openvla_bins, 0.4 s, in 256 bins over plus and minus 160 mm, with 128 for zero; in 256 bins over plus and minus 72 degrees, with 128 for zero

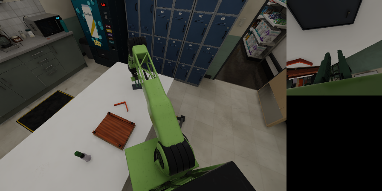R -56 -104 1247, 29 92 26, 92 -35 20, 21. Base. Head -19 50. Camera 964, 0 -64 -77

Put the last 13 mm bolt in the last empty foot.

144 114 158 105 148 147 52 128 128 128 128 128
